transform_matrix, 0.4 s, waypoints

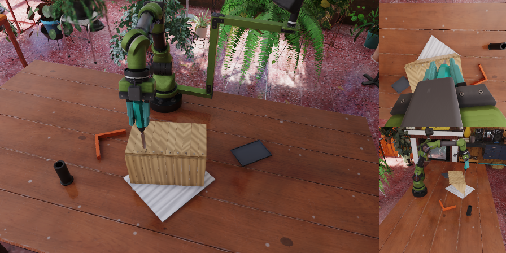R 493 97 337, 33 8 -94, 21 -98 -1, 32. Camera 1028 377 887, -70 -17 -70, -25 97 2
matrix: 0.922 0.207 0.328 0.493 0.193 -0.978 0.077 0.097 0.336 -0.007 -0.942 0.337; gripper: 0.032

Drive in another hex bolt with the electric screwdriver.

matrix: 0.923 0.196 0.332 0.489 0.182 -0.981 0.072 0.095 0.339 -0.006 -0.941 0.329; gripper: 0.000
